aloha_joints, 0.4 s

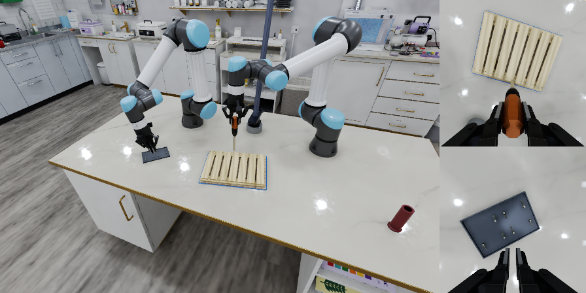R joints -24 5 127 122 84 -43, 483 -432 77, -9 16 -98, -32 93 18, 10. L joints 46 2 106 108 90 -104, 301 -28 233, 1 -1 -100, 50 -87 2, 29. Camera 1223 292 805, -73 -32 -60, -39 92 -3
[0.810, 0.030, 1.842, 1.888, 1.571, -1.811, 0.34, -0.412, 0.080, 2.210, 2.137, 1.468, -0.751, 0.12]

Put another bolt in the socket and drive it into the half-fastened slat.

[0.811, 0.029, 1.841, 1.888, 1.573, -1.810, 0.12, -0.415, 0.148, 2.235, 2.372, 1.568, -1.079, 0.12]
